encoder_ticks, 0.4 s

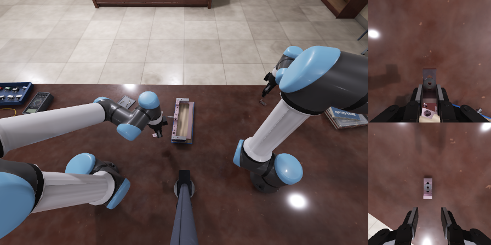R joints -26 10 118 129 90 -69, 555 -510 100, 0 -1 -100, -68 73 -1, 37. L joints 31 -11 139 129 91 -40, 274 140 96, 0 0 -100, 94 34 0, 19. Camera -94 1 847, 50 0 -87, 1 -100 0
1756,2164,3390,3511,3075,1266,37,2398,1928,3633,3511,3079,1597,19

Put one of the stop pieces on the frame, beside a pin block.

1746,2187,3391,3530,3072,1281,37,2528,2047,3525,3528,3067,1516,0
